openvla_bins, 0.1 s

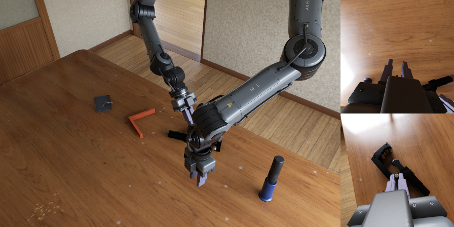R 93 39 1205, 37 90 21, -76 43 -49, 11. L 89 211 944, 0 75 67, -56 -55 62, 27. Base. Camera 1664, 0 -75 -66

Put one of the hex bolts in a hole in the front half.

128 129 130 128 128 128 0 128 128 128 128 128 128 72 128 128 128
